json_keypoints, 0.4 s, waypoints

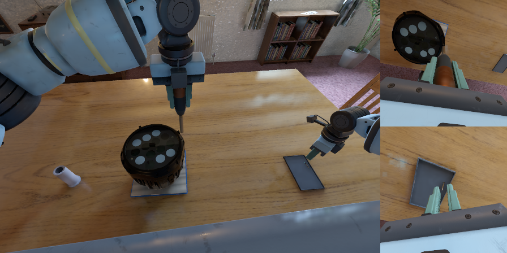R 425 -536 63, -1 0 -100, 53 -85 0, 16. L 473 -23 351, 2 0 -100, 0 -100 0, 30. Base. Camera 146 -9 630, 65 -8 -75, -12 -99 0
{"right": {"points": [425.5, -535.8, 183.0, 415.2, -520.6, 63.1, 434.1, -551.2, 63.0]}, "left": {"points": [471.3, -22.5, 471.2, 473.0, -48.0, 351.3, 473.2, 2.2, 351.1]}, "base": [0.0, 0.0, 0.000]}

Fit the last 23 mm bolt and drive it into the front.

{"right": {"points": [425.4, -535.9, 182.5, 415.1, -520.6, 62.6, 434.0, -551.3, 62.5]}, "left": {"points": [470.9, -22.3, 473.7, 473.0, -33.5, 353.8, 473.1, -12.5, 353.7]}}
